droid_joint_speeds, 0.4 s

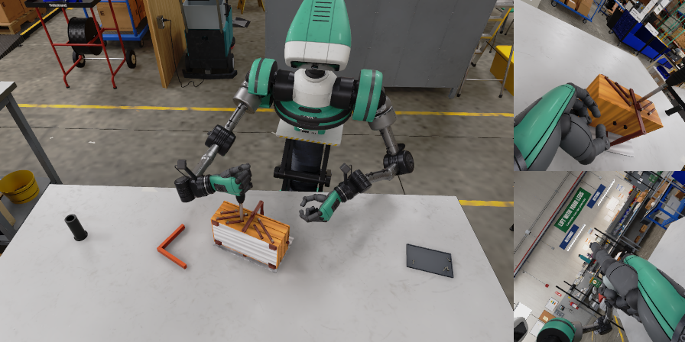R joints 70 19 -22 51 137 -97 20, 551 -109 371, -79 58 22, 61 78 12, 0, tips 67 95 79, 21 33 69, 5 30 60, -11 28 55, -27 35 67. L joints 23 34 -20 119 59 -49 67, 512 37 163, 0 -93 -36, -98 -7 17, 4, tips 18 -33 106, 18 -61 108, 6 -43 74, -10 -40 66, -22 -39 60. Torso joints 202. Base. Camera 1273 101 1053, -70 -19 -69, -26 97 -1

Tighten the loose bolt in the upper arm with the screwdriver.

[0.00, 0.00, 0.00, 0.00, 0.00, 0.00, 0.00, 1.00, 0.000, 0.000, 0.000, 0.000, 0.000, 0.000, 0.000, 0.000, 0.000, 0.000, 0.000, 0.000, 0.000, 0.000, 0.000, 0.00, 0.00, 0.00, 0.00, 0.00, 0.00, 0.00, 0.96, 0.000, 0.000, 0.000, 0.000, 0.000, 0.000, 0.000, 0.000, 0.000, 0.000, 0.000, 0.000, 0.000, 0.000, 0.000, 0.000, 0.000, 0.000, 0.000]
